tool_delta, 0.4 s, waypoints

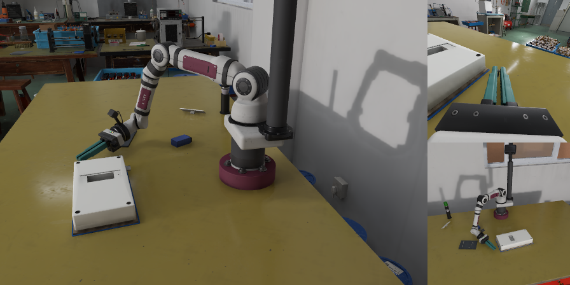R -415 508 1018, -63 23 -74, -76 2 65, 6. Camera 1303, 0 41 91, 100 0 0

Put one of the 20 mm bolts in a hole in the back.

R498500500500500500494
